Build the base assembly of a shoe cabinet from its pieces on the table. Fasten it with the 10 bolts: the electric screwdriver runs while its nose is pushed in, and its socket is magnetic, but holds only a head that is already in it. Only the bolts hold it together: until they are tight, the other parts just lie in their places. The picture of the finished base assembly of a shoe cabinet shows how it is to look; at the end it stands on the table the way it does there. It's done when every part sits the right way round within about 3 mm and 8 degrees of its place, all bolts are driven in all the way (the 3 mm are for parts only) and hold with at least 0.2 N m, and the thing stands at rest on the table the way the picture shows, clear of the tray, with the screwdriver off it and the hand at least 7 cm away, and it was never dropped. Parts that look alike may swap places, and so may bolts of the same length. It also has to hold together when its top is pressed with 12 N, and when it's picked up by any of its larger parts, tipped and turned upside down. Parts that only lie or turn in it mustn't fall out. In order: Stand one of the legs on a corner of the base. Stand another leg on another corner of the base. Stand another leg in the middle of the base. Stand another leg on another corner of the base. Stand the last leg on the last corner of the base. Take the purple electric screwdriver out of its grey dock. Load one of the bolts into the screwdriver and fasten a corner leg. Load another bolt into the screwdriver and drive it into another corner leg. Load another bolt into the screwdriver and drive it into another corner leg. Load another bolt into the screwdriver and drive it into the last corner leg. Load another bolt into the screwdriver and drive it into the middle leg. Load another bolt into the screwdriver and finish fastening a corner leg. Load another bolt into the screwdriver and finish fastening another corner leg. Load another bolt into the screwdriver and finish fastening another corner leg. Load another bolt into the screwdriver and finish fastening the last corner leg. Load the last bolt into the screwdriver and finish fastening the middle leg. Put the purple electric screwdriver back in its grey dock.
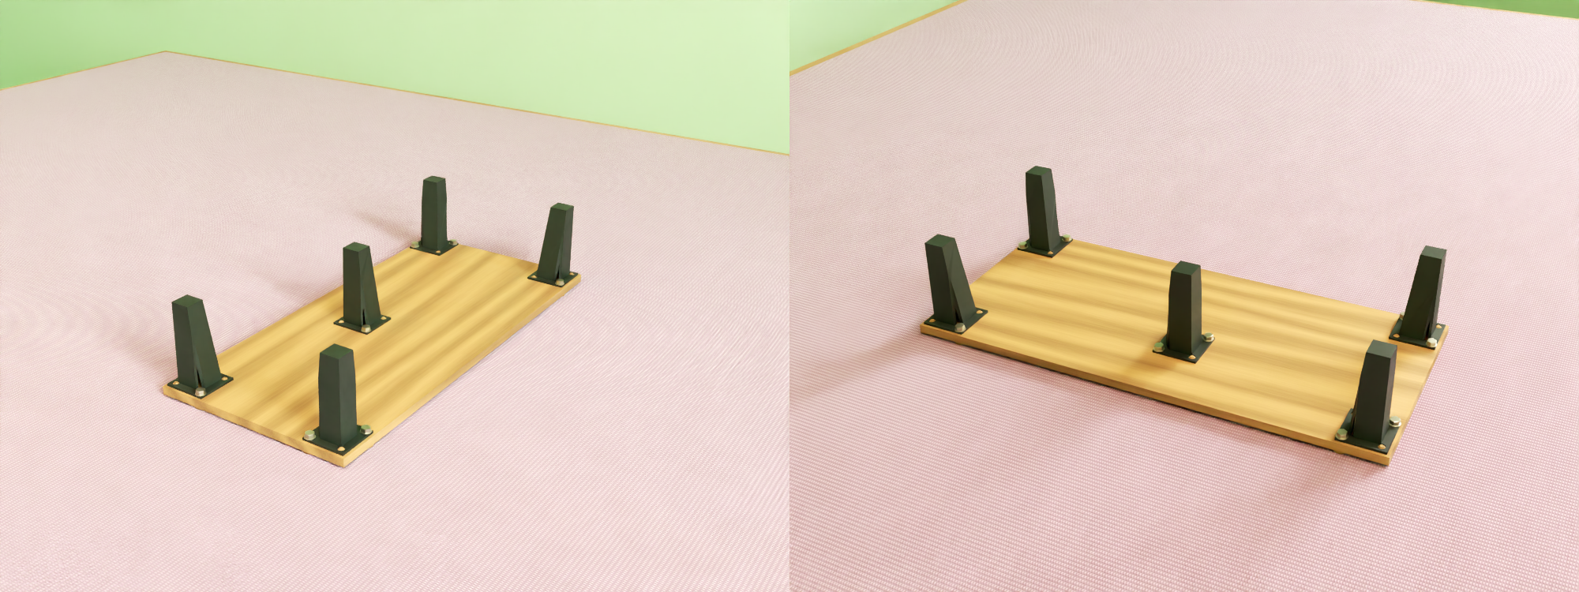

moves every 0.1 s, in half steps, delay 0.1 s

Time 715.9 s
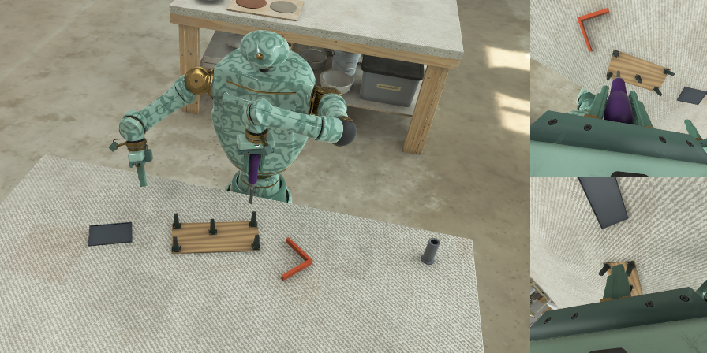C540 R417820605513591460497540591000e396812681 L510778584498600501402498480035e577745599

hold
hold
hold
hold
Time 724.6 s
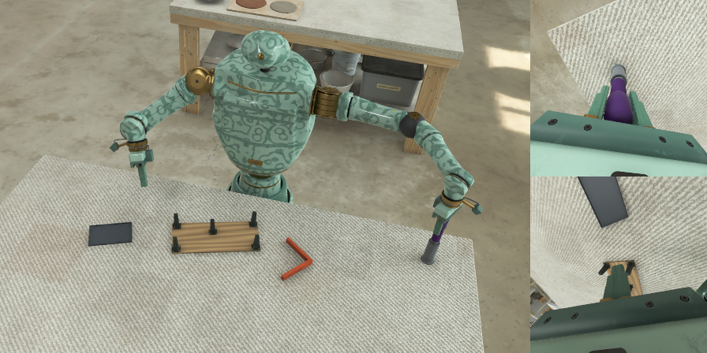C540 R416820605513591460497540591000e396812681 L670823572498600499431498427035e647764641

hold
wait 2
R500498502500500500540 L500500502500500500525
hold
hold
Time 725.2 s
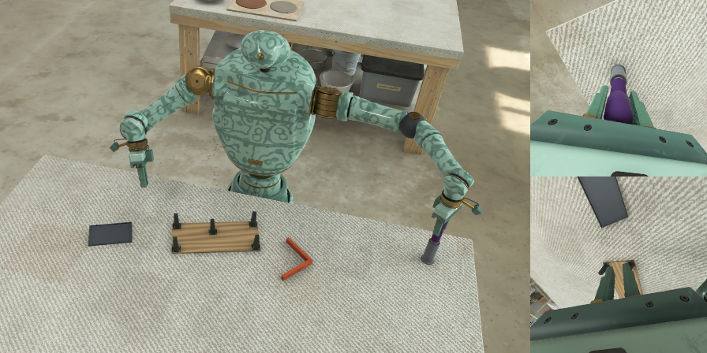C540 R416820605513591460497540591040e396812681 L670823572497600499431498427060e647764641

R500500500
L500496500
L500488500
L500476502
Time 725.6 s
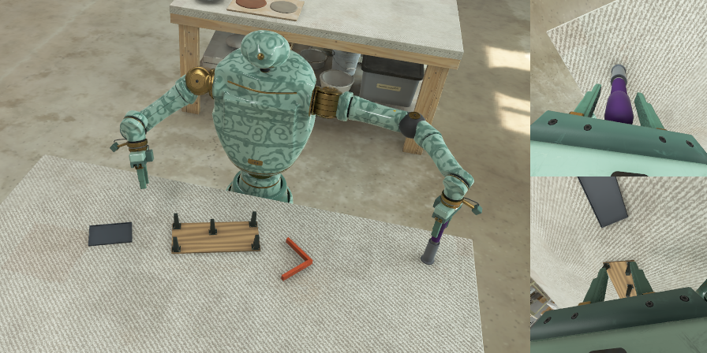C540 R416820605513591460497540591040e396812681 L670822572498600499431498427060e647764641

L500458502
L500442502
L500428500
L500422500
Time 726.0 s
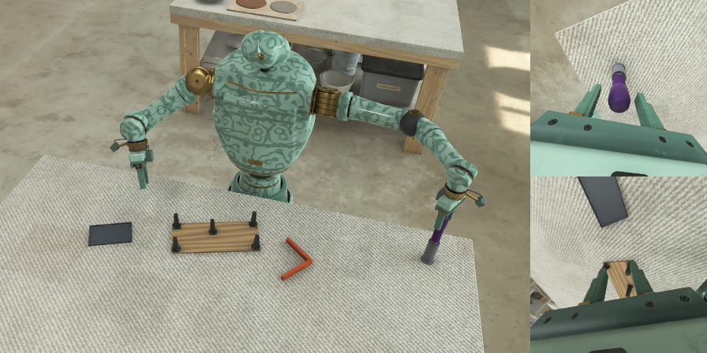C540 R416820605513591460497540591040e396812681 L670811572497600499431497427060e647761641

L500430500
L500444500
L500462500e495478493
Re500500500 L498476500
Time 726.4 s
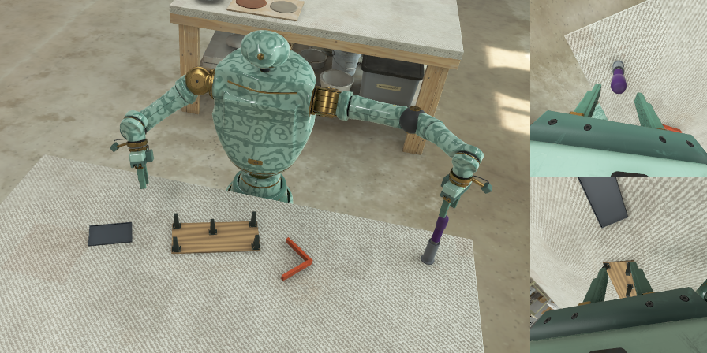C540 R416820605513591460497540591040e397812681 L670798571497600499431498427060e645757639

Le498492498
hold
hold
hold
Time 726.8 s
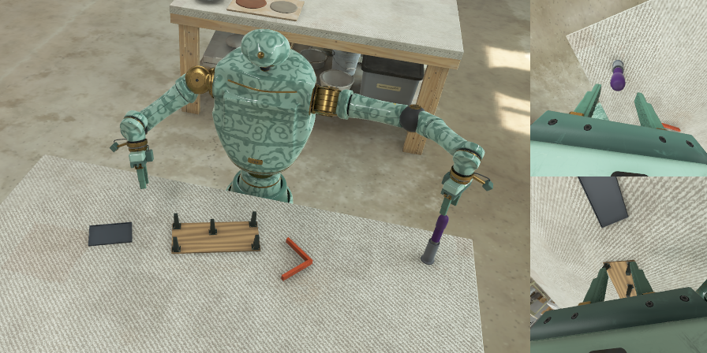C540 R416820605513591460497540591040e397812681 L670797572498600499431498427060e645756639

hold
L500498500
hold
hold
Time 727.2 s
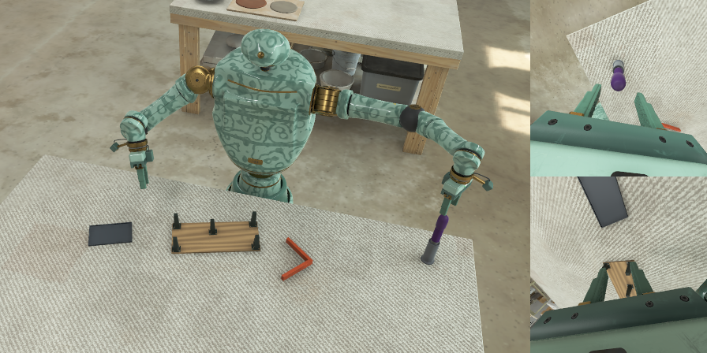C540 R416820605513591460497540591040e397812681 L670797572498600499431498427060e645756639

hold
hold
hold
hold
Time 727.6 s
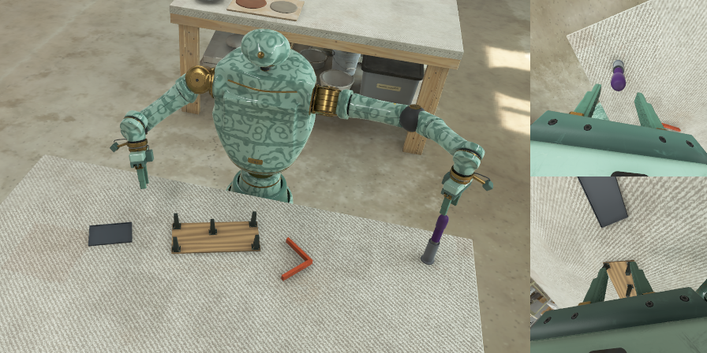C540 R416820605513591460497540591040e397812681 L670797572498600499431498427060e645756639

hold
hold
hold
hold
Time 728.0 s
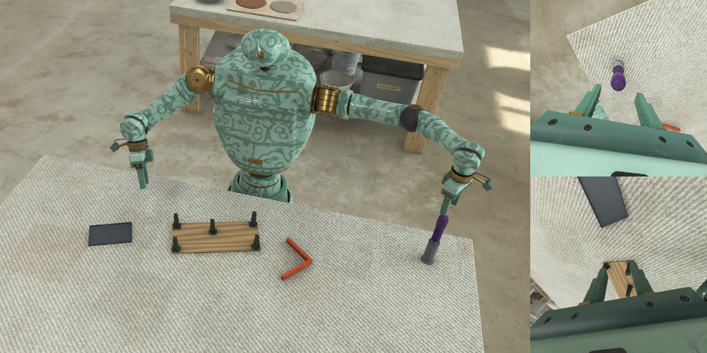C540 R416820605513591460497540591040e397812681 L670797572498600499431498427060e645756639

done
